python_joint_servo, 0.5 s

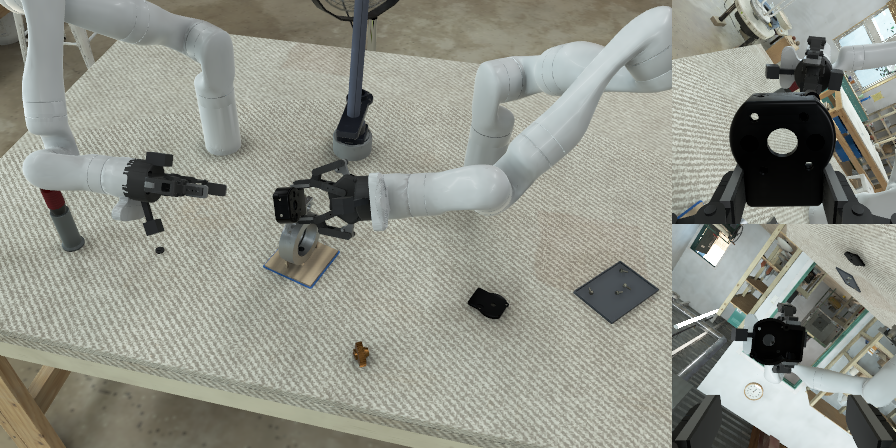R joints -30 55 -21 102 -67 84 10, 507 -151 264, -1 100 1, -78 0 -63, 82. L joints -33 55 -57 106 -52 39 71, 497 20 264, 0 -96 -28, -55 -23 80, 49. Camera 1250 253 989, -69 -16 -70, -23 97 0
right.servo_j([-0.515, 0.955, -0.359, 1.780, -1.172, 1.462, 0.174])
right.gripper.move(0.082)
left.servo_j([-0.572, 0.959, -0.994, 1.856, -0.914, 0.684, 1.247])
left.gripper.move(0.049)

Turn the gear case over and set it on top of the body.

right.servo_j([-0.418, 1.106, -0.447, 1.799, -1.325, 1.454, 0.170])
left.servo_j([-0.571, 1.008, -1.041, 1.880, -0.976, 0.643, 1.286])
left.gripper.move(0.039)
